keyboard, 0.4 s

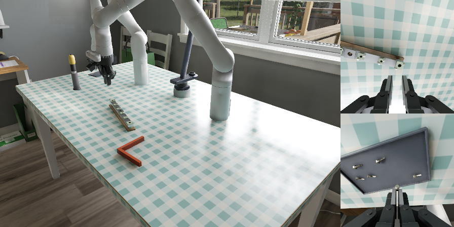R -551 523 1853, -24 92 31, -81 -1 -59, 2. L -314 412 1215, -8 97 22, -73 -21 66, 15. Camera 1339, 0 44 90, 100 1 0

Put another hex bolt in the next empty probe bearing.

R> d17 r45 s55 k7 l4 x1 L> a19 r22 w30 i6 q20 l1
